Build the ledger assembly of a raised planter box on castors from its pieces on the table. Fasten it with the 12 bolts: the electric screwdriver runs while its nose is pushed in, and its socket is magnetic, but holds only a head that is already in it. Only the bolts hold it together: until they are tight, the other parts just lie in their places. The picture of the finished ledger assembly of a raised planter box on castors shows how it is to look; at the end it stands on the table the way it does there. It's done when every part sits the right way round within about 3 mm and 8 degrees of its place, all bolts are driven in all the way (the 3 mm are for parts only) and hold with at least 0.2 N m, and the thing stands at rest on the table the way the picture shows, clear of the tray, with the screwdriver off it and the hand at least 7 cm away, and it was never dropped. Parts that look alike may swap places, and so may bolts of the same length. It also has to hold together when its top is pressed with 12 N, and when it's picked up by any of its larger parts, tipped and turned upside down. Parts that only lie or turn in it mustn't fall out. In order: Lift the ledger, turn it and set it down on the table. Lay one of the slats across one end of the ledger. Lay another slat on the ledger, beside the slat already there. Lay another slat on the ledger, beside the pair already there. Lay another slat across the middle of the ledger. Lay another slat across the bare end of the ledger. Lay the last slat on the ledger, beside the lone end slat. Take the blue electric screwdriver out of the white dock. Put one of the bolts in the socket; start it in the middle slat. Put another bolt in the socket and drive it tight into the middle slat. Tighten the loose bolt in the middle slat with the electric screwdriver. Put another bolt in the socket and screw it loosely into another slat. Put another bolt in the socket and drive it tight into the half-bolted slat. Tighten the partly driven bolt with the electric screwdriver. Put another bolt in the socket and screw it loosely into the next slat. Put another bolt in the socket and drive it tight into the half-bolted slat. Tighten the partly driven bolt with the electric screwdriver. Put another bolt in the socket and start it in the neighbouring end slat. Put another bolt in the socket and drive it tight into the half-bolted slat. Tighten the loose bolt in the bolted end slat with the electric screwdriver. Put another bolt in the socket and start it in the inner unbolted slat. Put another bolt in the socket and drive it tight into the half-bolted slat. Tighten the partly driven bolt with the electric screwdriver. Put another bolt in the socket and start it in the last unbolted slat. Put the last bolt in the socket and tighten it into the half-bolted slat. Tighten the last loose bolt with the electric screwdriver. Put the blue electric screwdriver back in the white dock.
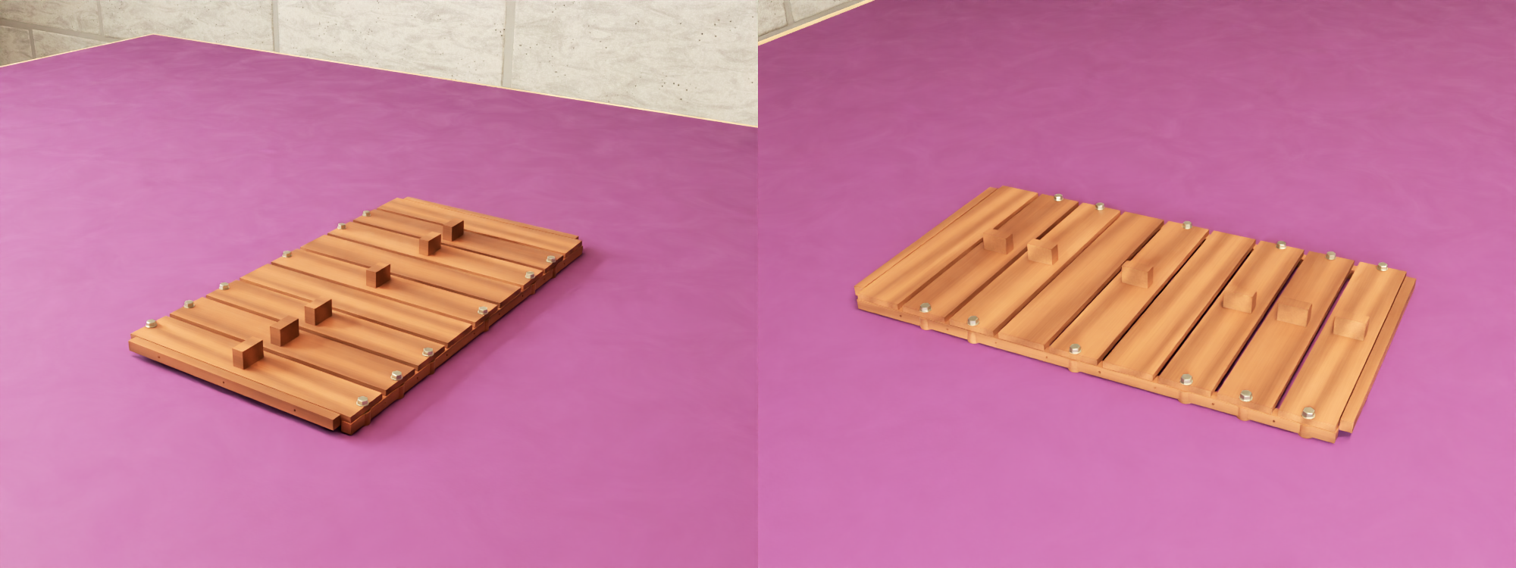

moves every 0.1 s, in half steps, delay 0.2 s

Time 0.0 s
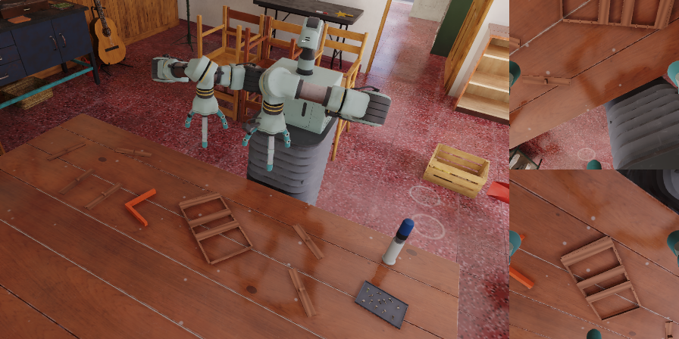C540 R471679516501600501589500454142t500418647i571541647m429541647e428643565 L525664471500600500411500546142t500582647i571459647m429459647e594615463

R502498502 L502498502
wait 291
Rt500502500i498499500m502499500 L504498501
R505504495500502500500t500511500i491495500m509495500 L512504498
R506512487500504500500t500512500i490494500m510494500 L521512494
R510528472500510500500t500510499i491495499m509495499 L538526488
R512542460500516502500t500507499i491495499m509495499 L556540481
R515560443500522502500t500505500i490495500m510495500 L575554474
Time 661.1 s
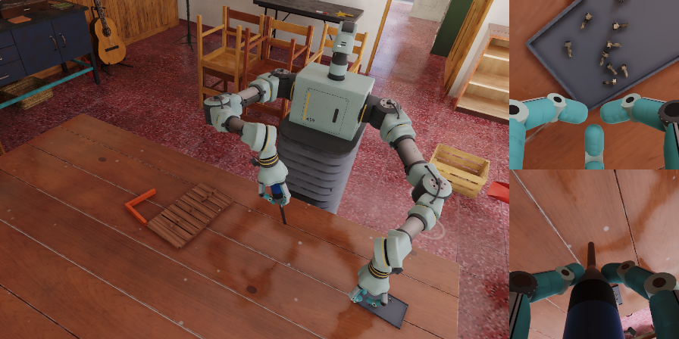C540 R537695448532595493594469515021t500481646i515508646m481508646e483653511 L606743390500600500577500436015t500515633i513492633m486492633e653672441

Rt498522488
Rt498522487
Rt498522487
Rt498522488
Rt498522488
Rt498522488
Rt498522488
Rt498522488
Rt498522488
Rt498522488
Rt498522488
Rt498522488
Rt498522488
Rt498522488
Rt498522488
Rt498522488
Rt498522488
Rt498522488
Rt498522488
Rt498522488
Rt498522488
Rt498522488
Rt498522488
Rt498522488
Rt498522488
Rt498522488
Rt498522487
Rt498522487
Rt498522488
Rt498522488
Rt498522488
Rt498522488
Rt498522488
Rt498522488
Rt498522488
Rt498522488
Rt498522488
Rt498522488
Rt498522488
Rt498522488
Rt498522488
Rt498522488
Rt498522488
Rt498522488
Rt498522488
Rt498522488
Rt498522488
Rt498522488
Rt498522488
Rt498522488
Rt498522488
Rt498522488
Rt498522488
Rt498522488
Rt498522488
Rt498522488
Rt498522488
Rt498522488
Rt498522488
Rt498522488 L501496504500498500500
Rt498522488 L505496503500488500500
Rt498522488 L511494504500472500500
Rt498522488 L523492504500448500500
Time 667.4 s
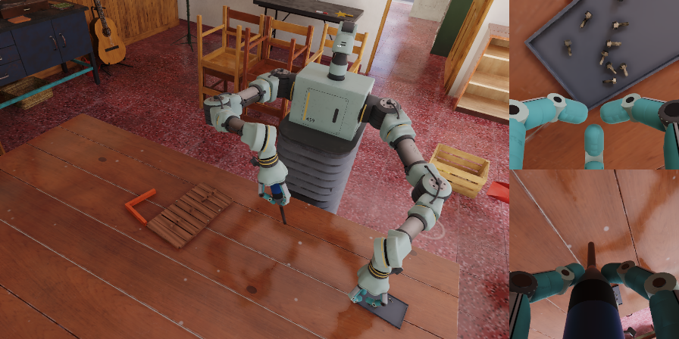C540 R537695448532595493594469515021t500481646i515508646m481508646e483653511 L605743389500600500577500436015t500515633i513492633m486492633e653672441

Rt498522488 L531490505500424500500
Rt498522488 L541490505500400500500
R499496504t498522488 L547488504500384500500
Rt498522488 L551488504500376500500
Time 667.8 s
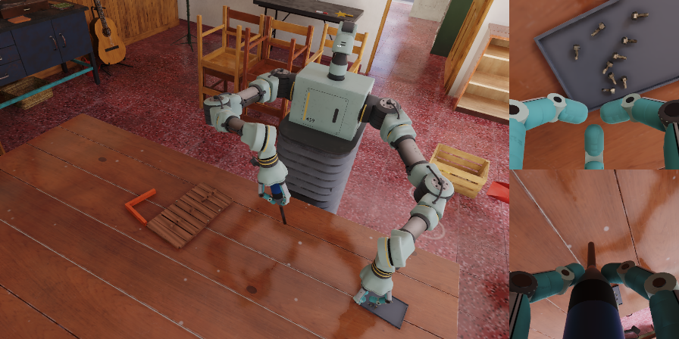C540 R537695447532595493594469515021t500481646i515508646m481508646e483653511 L609742389500600500591500458015t500515633i514492633m486492633e656672442

Rt498522488 L553486501500374500500
Rt498522488 L551490504502378500500
Rt498522488 L547494502502384500500
Rt498522488 L541500503500402500500
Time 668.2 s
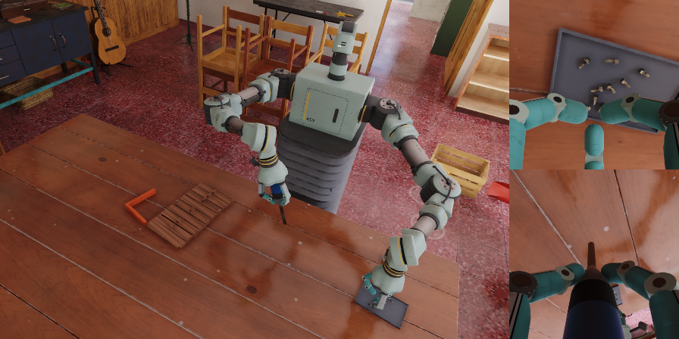C540 R537695448532595493594469515021t500481646i515508646m481508646e483653511 L617741389499600500596501527015t500515633i514492633m486492633e663674444

Rt498522488 L531506503500422498500
Rt498522488 L521508505500450498500
Rt498522488 L511510504500472500500
Rt498522488
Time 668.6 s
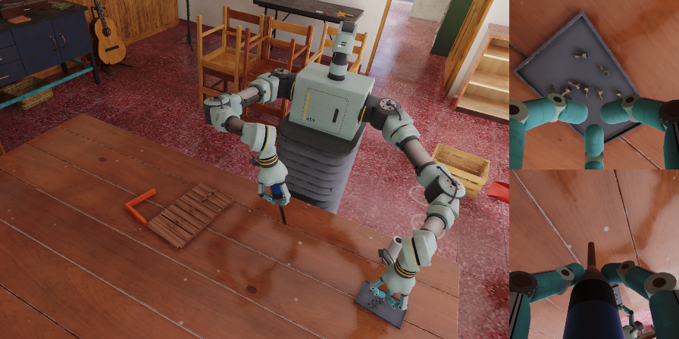C540 R537695448532595493594469515021t500481646i515508646m481508646e483653511 L625741389500600500563500578015t500515633i514492633m486492633e668676446

Rt498522488
Rt498522488
Rt498522488m528481480
Rt498522488
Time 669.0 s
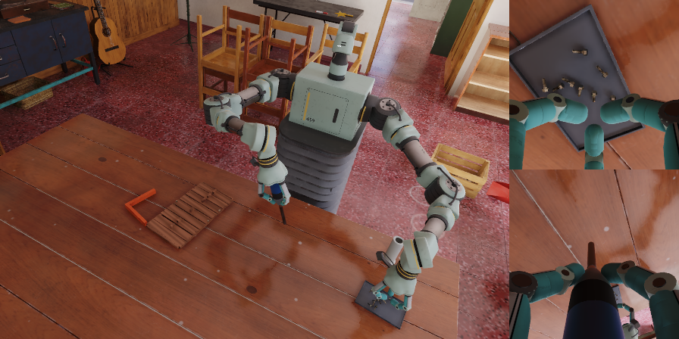C540 R537695448532595493594469515021t500481646i515508646m481508646e483653511 L626743389499600500553500585015t500515633i514492633m486492633e668677446

Rt498522488
Rt498522488m528481479
Rt498522488
Rt498522488
Rt498522488
Rt498522488
Rt498522488
Rt498522488
Rt498522488
Rt498522488
Rt498522488
Rt498522488
Rt498522488
Rt498522488
Rt498522488
Rt498522488
Rt498522488
Rt498522488
Rt498522488
Rt498522488
Rt498522488
Rt498522488
Rt498522488
Rt498522488
Rt498522488
Rt498522488
Rt498522488
Rt498522488
Rt498522488
Rt498522488
Rt498522488
Rt498522488
Rt498522488
Rt498522488
Rt498522488
Rt498522488
Rt498522488
Rt498522488
Rt498522488
Rt498522488
Rt498522488
Rt498522488
Rt498522488
Rt498522488
Rt498522488
Rt498522488
Rt498522488
Rt498522488
Rt498522488
Rt498522488
Rt498522488
Rt498522488
Rt498522488
Rt498522488
Rt498522488
Rt498522488
Rt498522488
Rt498522488
Rt498522488i481489488
Rt498522488 L500504502
Rt498522488 L500514500500502500500
Rt498522488 L500526500500504500500
Rt498522488 L500532500
Rt498522488 L500532502500504498500
Rt498522488 L500528502
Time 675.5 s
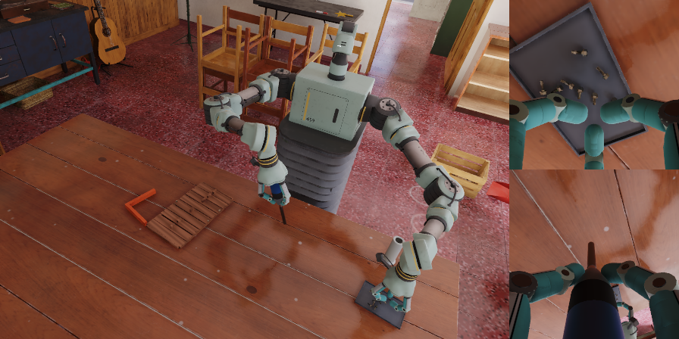C540 R537695448532595493594469515021t500481646i515508646m481508646e483653511 L626745389499600500554500584015t500515633i514492633m486492633e668678446

Rt498522488 L498518502
Rt498522488 L498510502498500500500
Rt498522488 L499508504
Rt498522488
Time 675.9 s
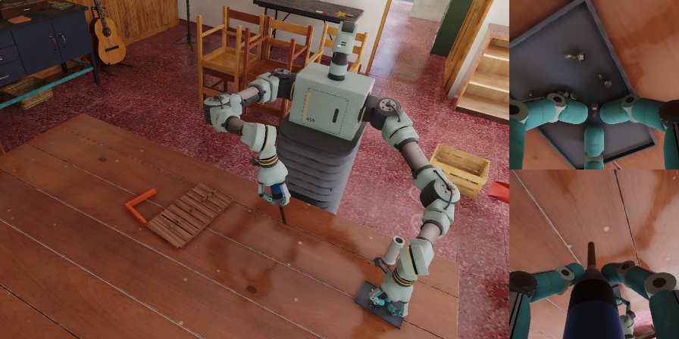C540 R537695448532595493594469515021t500481646i515508646m481508646e483653511 L626750389500600500555499583014t500515632i513493632m487493632e666681447

Rt498522488
R498496500t498522488 Lt500499500i497501499m503501499
Rt498522488 Lt500497498i495503497m506503497
Rt498522488 Lt500496498i494503496m507503496
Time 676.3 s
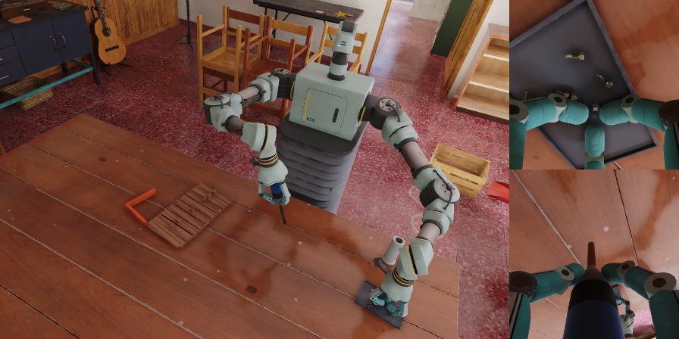C540 R537695448532595493594469515021t500481646i515508646m481508646e483653511 L626750388500600500555501583013t500514632i513493632m487493632e666681447

Rt498522488 Lt500497499i495503497
Rt498522488 Lt500498500m503502499
Rt498522488
Rt498522488 Lt500499501i497501500
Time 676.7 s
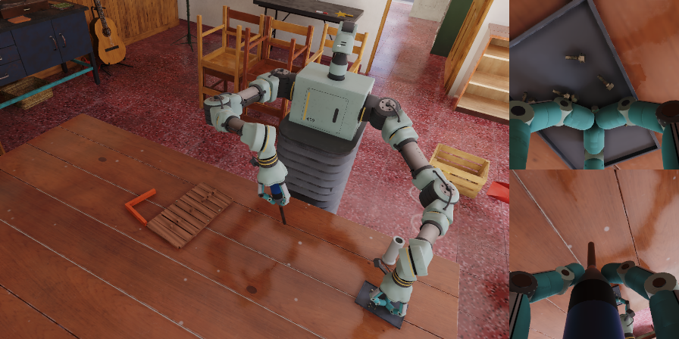C540 R537695447532595493594469515021t500481646i515508646m481508646e483653511 L626751388500600500555500583002t500510629i508496628m493496629e666681447

Rt498522488
Rt498522488 Li499500501m501500501
Rt498522488 Lt500500501
Rt498522488
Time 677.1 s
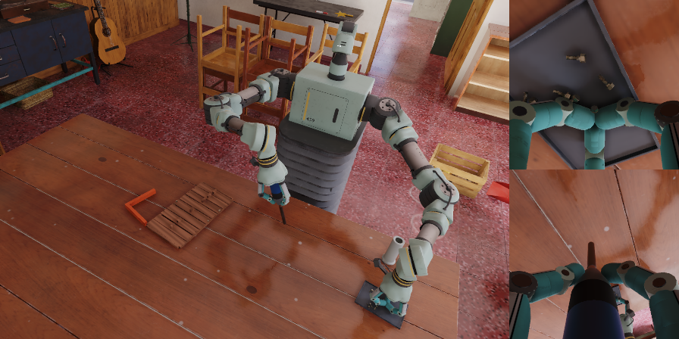C540 R536695448532595493594469515021t500481646i515508646m481508646e483653511 L626751388500600500555500583001t500509629i507496629m493496629e666681447

Rt498522488
Rt498522488 Lt500499501
Rt498522488
Rt498522488
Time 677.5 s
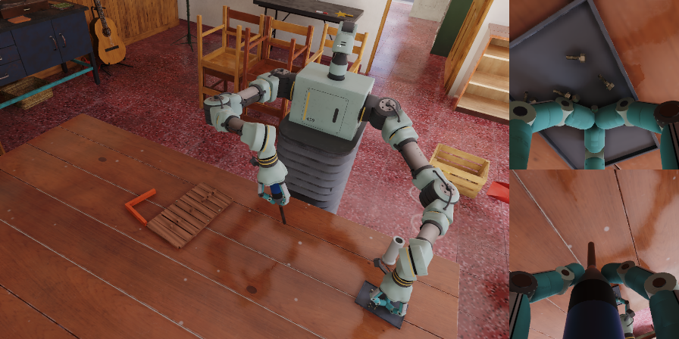C540 R536695448532595493594469515021t500481646i515508646m481508646e483653511 L626751388500600500555500583001t500509630i508496630m493496630e666681447

Rt498522488 Li498501500
Rt498522488
Rt498522488
Rt498522488 Lm502501500
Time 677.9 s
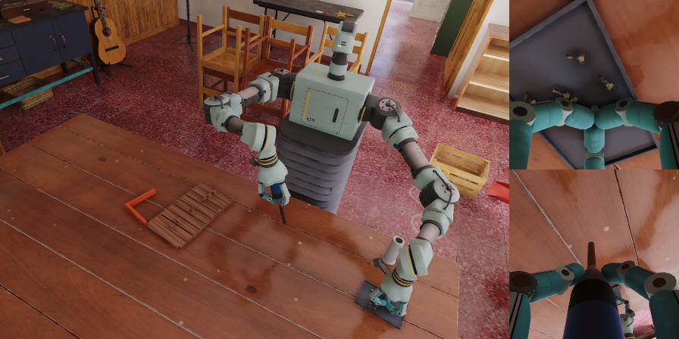C540 R537695448532595493594469515021t500481646i515508646m481508646e483653511 L626751389500600500555500583001t500509630i507496630m493496630e666681447

Rt498522488
Rt498522488
Rt498522488 Lt500499500
Rt498522488
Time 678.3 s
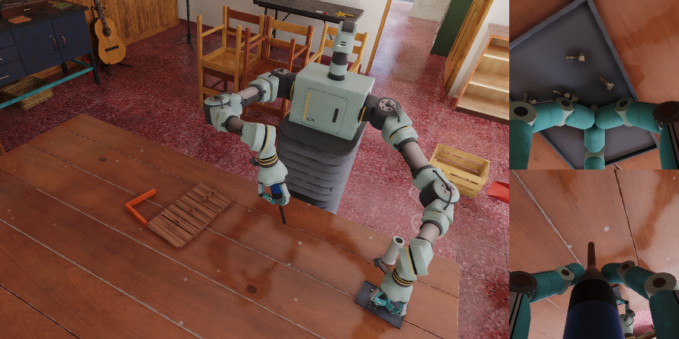C540 R537695448532595493594469515021t500481646i515508646m481508646e483653511 L626751389500600500555500583001t500509630i507496630m493496630e666681447

Rt498522488
Rt498522488 L501502504
Rt498522488 L501500504
Rt498522488 L501490504
Rt498522488 L501478504
Rt498522488 L499462504500506502500t500498500m502501499
Rt498522488 L491448510501516504500i497501499
Rt498522488 L482446515501536508500
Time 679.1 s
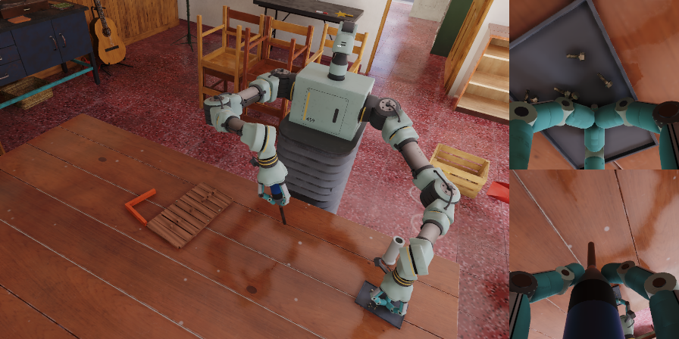C540 R537695447532595493594469515021t500481646i515508646m481508646e483653511 L626749388500600500555500583001t500509631i507496631m493496631e666681447

Rt498522488 L472454525502562512500i497502498m503501498
Rt498522488 L460466531501586518500t500498499
Rt498522488 L452480538498606523500
Rt498522488 L444488544492618528500m503502498
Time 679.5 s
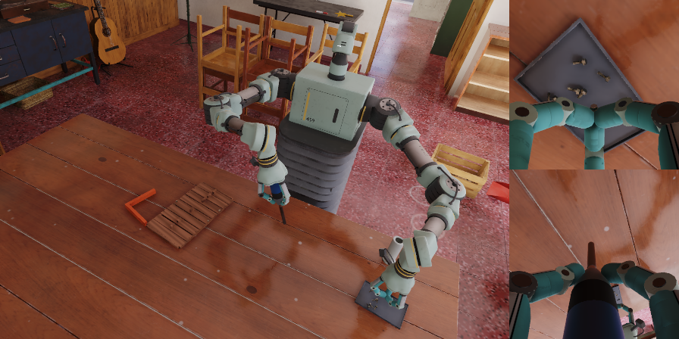C540 R536695448532595493594469515021t500481646i515508646m481508646e483653511 L623741391495600501574503567000t500509631i507496631m493496631e669677446

Rt498522488 L443494548489624530500
R501496504t498522488 L443494548485626533500
R501498504t498522488 L441496548479626534500
R501500504t498522488 L441494546474624537500
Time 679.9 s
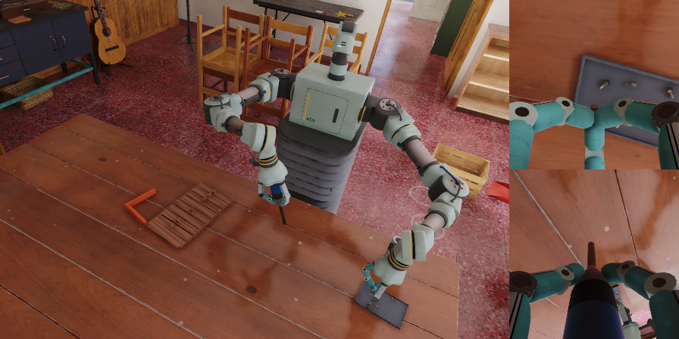C540 R536695447532595493594469515021t500481646i515508646m481508646e483653511 L613740398481598505598518504000t500508631i507496631m493496631e671676447

R503504504t498522488 L441494546470622537500
R503506504t498522488 L441492546466620538500
R503508504t498522488 L441494546460618541500
R502506502t498522488 L441494546456616542500
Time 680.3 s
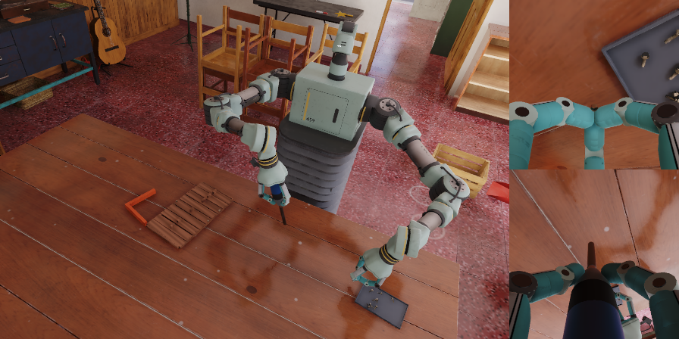C540 R537696447532595493594469515021t500481646i515508646m481508646e483653511 L602739406467594510569532435000t500508631i507496631m493496631e673678449

R502504502t498522488 L443496546452614542500
Rt498522488 L441494546446612543500
Rt498522488 L441494546443608546500
R499496504t498522488 L439494547439606549500
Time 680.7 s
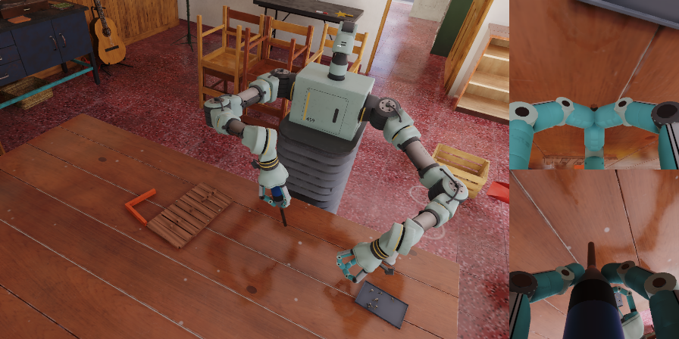C540 R538698447532595493594469515021t500481646i515508646m481508646e483654511 L592739414453587515503518402000t500508631i507496631m493496631e674681450

R499496504t498522488 L441494546435602549500
Rt498522488 L441494546431600550500
Rt498522488 L443494546427596550500
Rt498522488 L441494546423594551500
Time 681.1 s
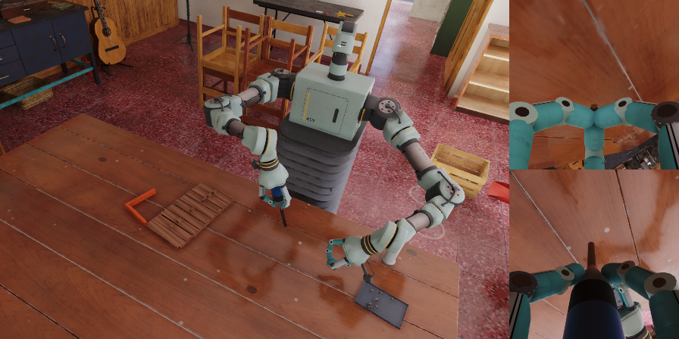C540 R537698447532595493594469515021t500481646i515508646m481508646e483655511 L581738421440578519445476420000t500508631i507496631m493496631e674685451

Rt498522488 L440496544420590554500
Rt498522488i481488488 L439496547416586554500
Rt498522488 L439498547412582555500
Rt498522488 L439496549410576555500
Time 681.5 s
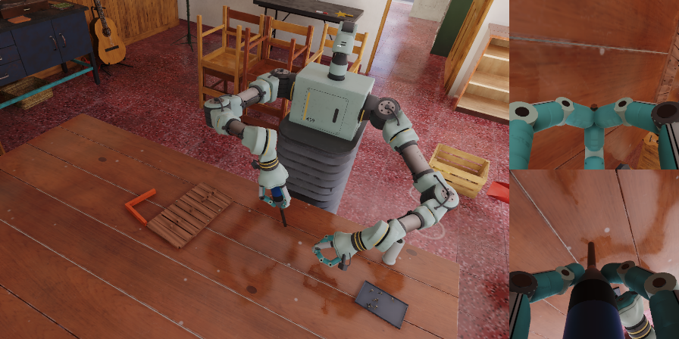C540 R537698447532595493594469515021t500481646i515508646m481508646e483655511 L571737428429567522430432479000t500508631i507496631m493496631e673690453

Rt498522488 L441496546406572558500
Rt498521488 L441496546408568558500
Rt498522488 L442494544410562555500
Rt498522488 L444492540419550548500
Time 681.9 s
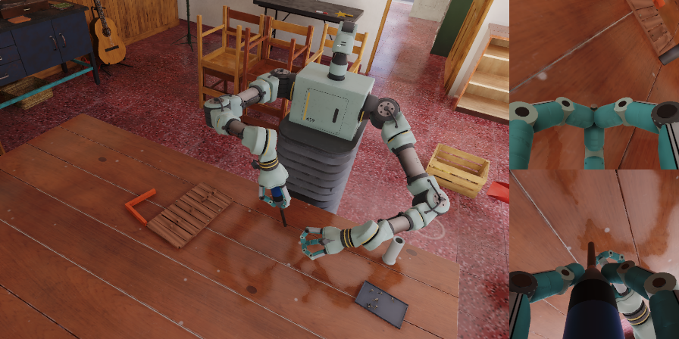C540 R537698447532595493594469515021t500481646i515508646m481508646e483655511 L560737436419554525462421547000t500508631i507496631m493496631e670698455

Rt498522488 L449488533433538539500
Rt498521488 L458486525452524528500
Rt498521488 L470486517472514517500
Rt498522488 L482488511
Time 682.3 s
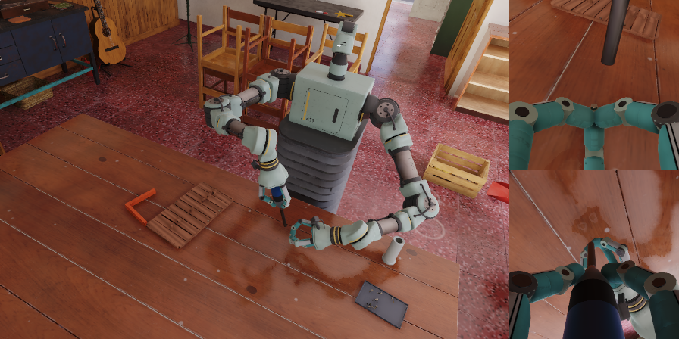C540 R537698447532595493594469515021t500481646i515508646m481508646e483655511 L550735442414542527500446584000t500508631i507496631m493496631e665706458

Rt498522488 L491492508496502503500
Rt498522488 L497494505
Rt498522488
Rt498522488
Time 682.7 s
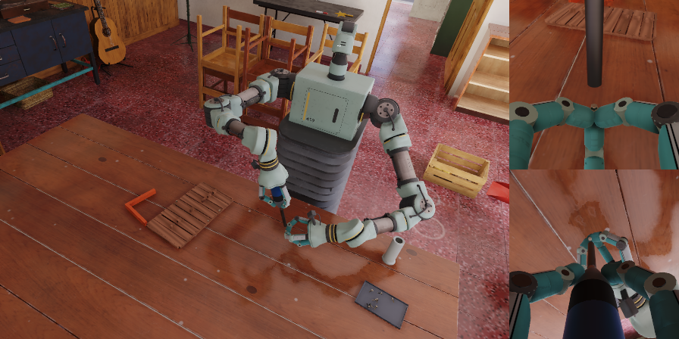C540 R537698447532595493594469515021t500481646i515508646m481508646e483655511 L547734444413540527507454589000t500508631i507496631m493496631e662707458

Rt498522488
Rt498522488
Rt498522488
Rt498522488i481489488
Rt498522488
Rt498522488
Rt498522488
Rt498522488
Rt498522488
Rt498522488
Rt498522488
Rt498522488
Rt498522488
Rt498522488
Rt498522488
Rt498522488
Rt498522488
Rt498522488
Rt498522488
Rt498522488
Rt498522488
Rt498522488
Rt498522488
Rt498522488
Rt498522488
Rt498522488
Rt498522488
Rt498522488
Rt498522488
Rt498522488
Rt498522488
Rt498522488
Rt498522488
Rt498522488
Rt498522488
Rt498522488
Rt498522488
Rt498522488
Rt498522488
Rt498522488
R501502504t498522488
R502512502t498522488
R502520502t498522488
R502520502t498522488
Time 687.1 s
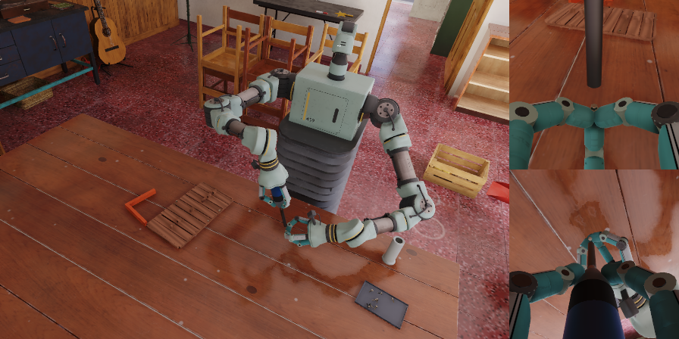C540 R538698447532595493594469515021t500481646i515508646m481508646e483655511 L547734444413540527507454589000t500508631i507496631m493496631e662708459

R502518502t498522488
R505514503t498522488
R505510503t498522488
R505506503500498500500t498522488
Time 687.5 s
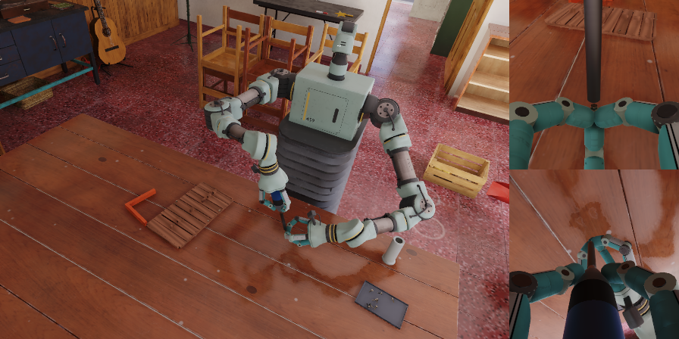C540 R538702447532595493594469515021t500481646i515508646m481508646e483657511 L547734444413540527507454589000t500508631i507496631m493496631e662708459

R500502502490470504500t498522488
R498500502479434508500t498522488
R498498502469404509500t498522488
R498496500469396509500t498522488
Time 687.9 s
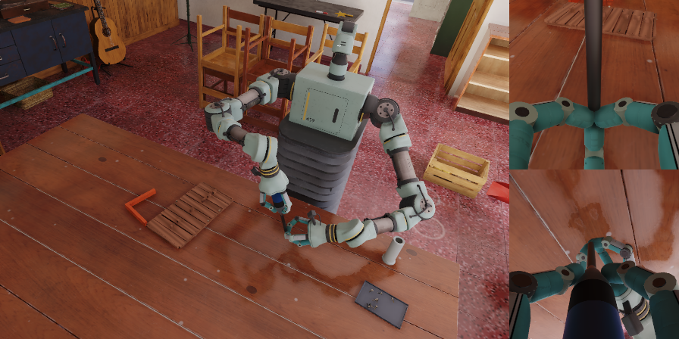C540 R539704447532595494593471524021t500481646i515508646m481508646e484659510 L547734444413540527507454589000t500508631i507496631m493496631e662708459

R500496502485450505500t498522488m528481478
R503496504506520499500t498522488m528481479
R501496506523582492500t498522488
R501496506533606491500t498522488m529481478
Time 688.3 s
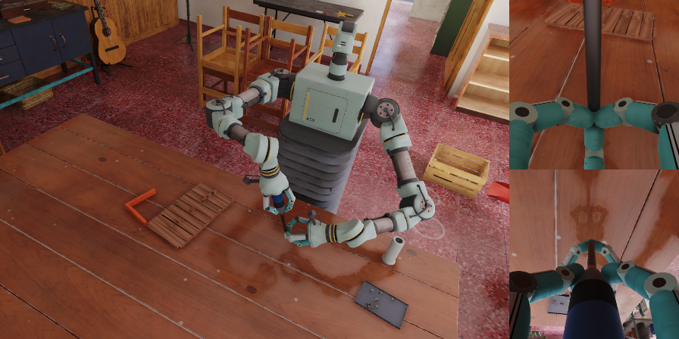C540 R538704446531595494572481566021t500481646i515508646m481508646e484655510 L547734444412540527507454589000t500508631i507496631m493496631e662708459

R501496504535612488500t498522488m528481479
R502496502535610488500t498522488
R503496504531602491500t498522488
R501496506527588492500t498521488
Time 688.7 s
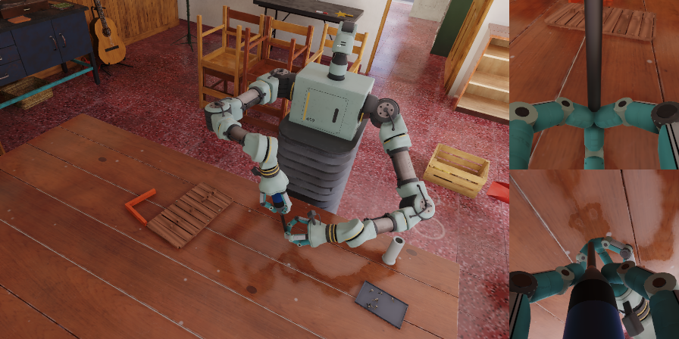C540 R539704447532595493594469510021t500481646i515508646m481508646e484658510 L547734444413540527507454589000t500508631i507496631m493496631e662708459

R499496506510532496500t498522488
R496498503490468502500t498522488
R498496500473414508500t498522488i481488488
R500496502467396511500t498522488e507484493
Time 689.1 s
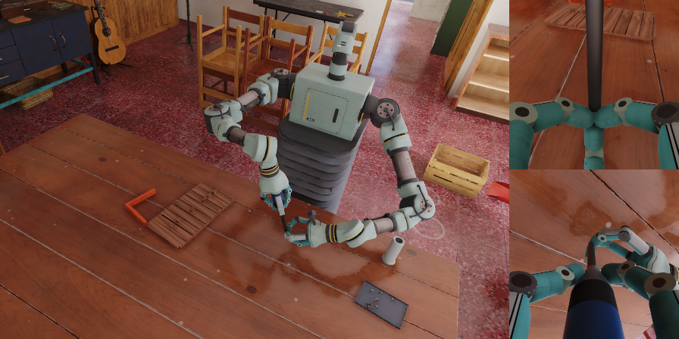C540 R539704447533594492588466467021t500481646i515508646m481508646e483661511 L547734444413540527507454588000t500508631i507496631m493496631e662708459

R501496504477426508500t498522488 Le493500497
R501496504492472503500t498521488
R498494502502504500500t498521489
Rt498522488
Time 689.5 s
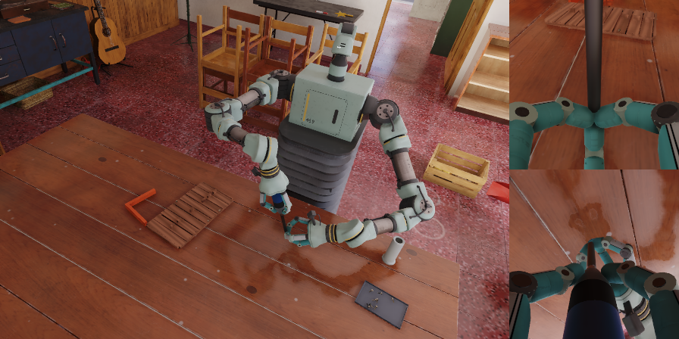C540 R539705447532595494593470520021t500481646i515508646m481508646e484659510 L547734444413540527507454588000t500508631i507496631m493496631e663708458

R499498504502506500500t498522488
Rt498522488
Rt498522488
Rt498522488
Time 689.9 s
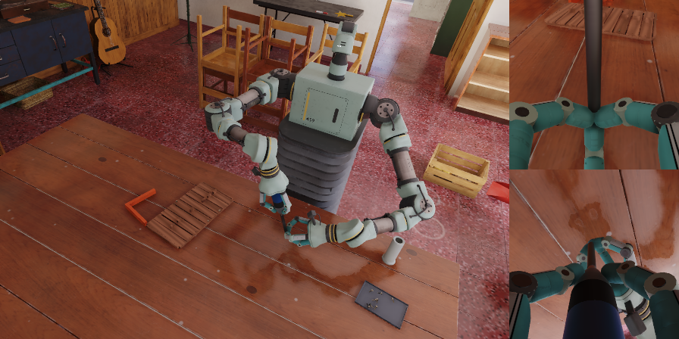C540 R539705447532595494594469515021t500481646i515508646m481508646e484658510 L547734444412540527507454589000t500508631i507496631m493496631e662707458

Rt498522488
Rt498522488
Rt498522488
Rt498522488
Rt498522488
Rt498522488
Rt498522488
Rt498522488
Rt498522488
Rt498522488
Rt498522488
Rt498522488
Rt498522488
Rt498522488
Rt498522488
Rt498522488
Rt498522488
Rt498522488
Rt498522488
Rt498522488
Rt498522488
Rt498522488 Li497502498
Rt498522488 Lt500501500i500500499m500500499
Rt498522488 Lt500503501i503499501m497498501
Rt498522488 Lt500505501i504498501m496497501
Rt498521488 Lt500504501
Rt498522488 Lt500503501
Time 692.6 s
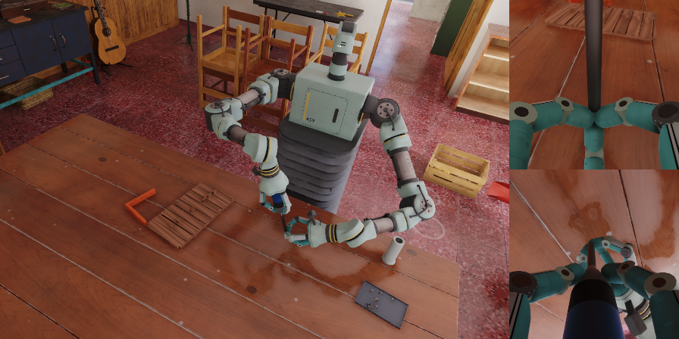C540 R539704447532595494594469515021t500481646i515508646m481508646e484658510 L547734444412540527507454589002t500510632i508495631m492496631e662707458

Rt498522488 Lt500502500i502499500m497499500
Rt498522488 Li502499500
Rt498522488
R499494504t498522488
R499490504t498522488 L502496502
R495482505t498522488 L508494501
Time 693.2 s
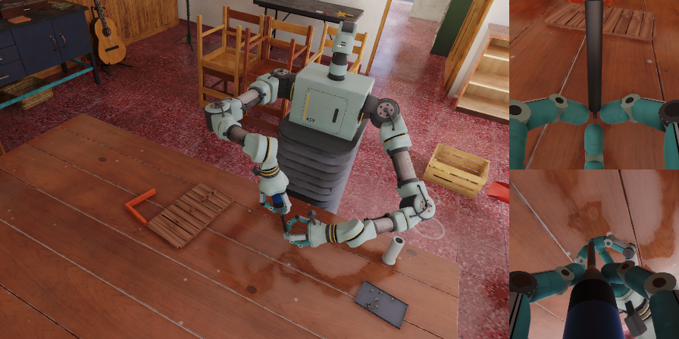C540 R539704447532595494594469515021t500481646i515508646m481508646e484658510 L547734444412540527507454589013t500515633i512493632m487493632e662707458

R493476505t498522488 L512490498
R493474505t498522488 L516488499
R495480505t498522488 L514488500
R497486505t498522488 L510492500
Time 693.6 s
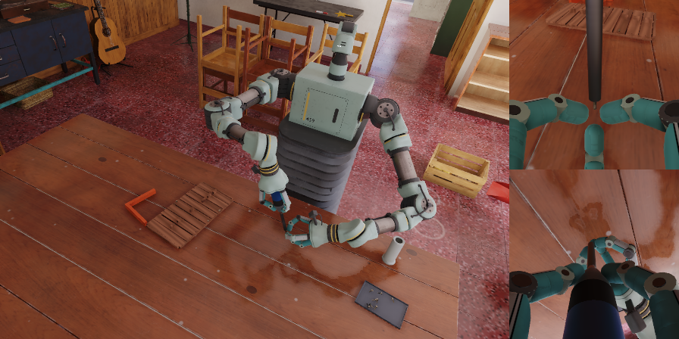C540 R538702447532595494594469515021t500481646i515508646m481508646e484657511 L549733443413540527507454589013t500515633i513493632m487493632e663707458

Rt498522488
Rt498522488
Rt498522488
Rt498522488
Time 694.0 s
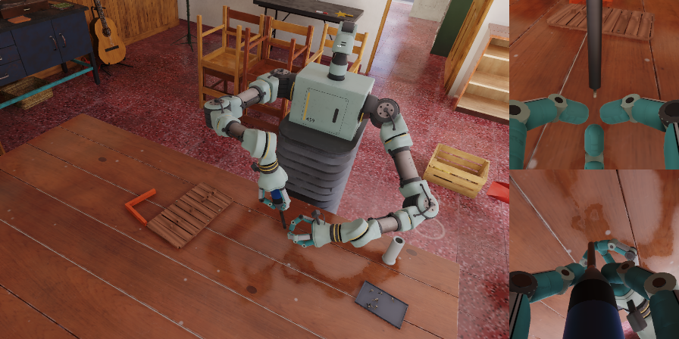C540 R537701447532595494594469515021t500481646i515508646m481508646e483656511 L550732443412540527507454589013t500515633i513493632m487493632e665706458

Rt498522488
Rt498522488
Rt498522488
Rt498522488
Rt498522488
Rt498522488
Rt498522488
Rt498522488
Rt498522488
Rt498522488
Rt498522488
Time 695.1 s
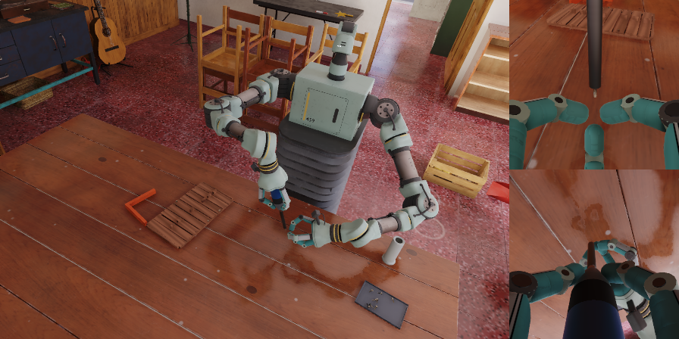C540 R538701447532595494594469515021t500481646i515508646m481508646e483656511 L550733443413540527507454589013t500515633i513493632m487493632e665706458

Rt498522488
Rt498522488
Rt498522488
Rt498522488
Rt498522488
Rt498522488
Rt498522488
Rt498522488
Rt498522488
Rt498522488
Rt498522488
Rt498522488
Rt498522488
Rt498522488
Rt498522488
Rt498522488
Rt498522488
Rt498522488
Rt498522488
Rt498522488
Rt498522488
Rt498522488
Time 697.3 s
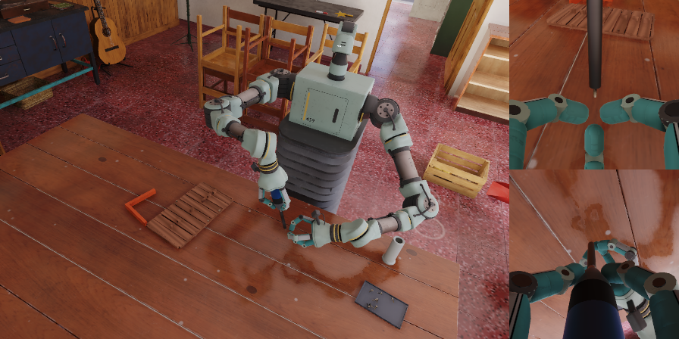C540 R538701447532595494594469515021t500481646i515508646m481508646e483656511 L550733443413540527507454589013t500515633i513493632m487493632e665706458

Rt498522488
Rt498522488
Rt498522488
Rt498522488
Rt498522488
Rt498522488
Rt498522488
Rt498522488
Rt498522488
Rt498522488
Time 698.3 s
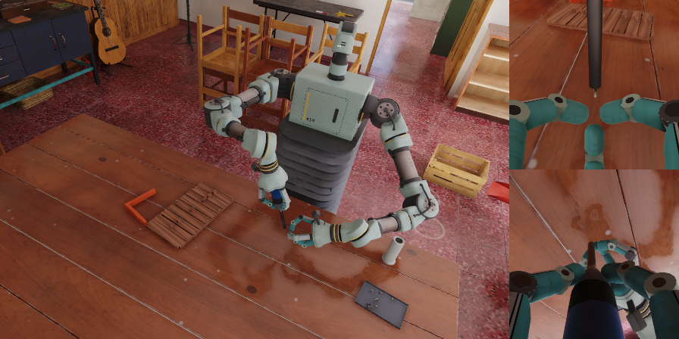C540 R538701447532595494594469515021t500481646i515508646m481508646e483656511 L550733443413540527507454589013t500515633i513493632m487493632e665706458

Rt498522488
Rt498522488
Rt498522488
Rt498522488
Rt498522488
Rt498522488
Rt498522488
Rt498522488
